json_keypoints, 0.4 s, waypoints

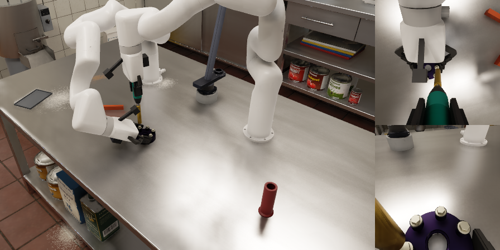R 404 14 23, -80 30 -52, 35 94 0, 83. L 395 -16 219, -3 0 -100, -34 -94 1, 32. Camera 1080 886 861, -59 -55 -59, -68 73 0
{"right": {"points": [500.3, -22.2, 84.7, 385.8, -34.5, 22.9, 422.3, 62.3, 22.7]}, "left": {"points": [398.7, -16.7, 339.1, 386.1, -40.9, 219.3, 403.7, 8.5, 219.0]}}

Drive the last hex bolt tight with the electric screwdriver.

{"right": {"points": [499.8, -22.0, 84.7, 386.2, -32.0, 22.9, 421.1, 60.6, 22.8]}, "left": {"points": [379.2, -4.5, 332.5, 381.3, -17.9, 212.9, 388.0, 0.9, 212.6]}}
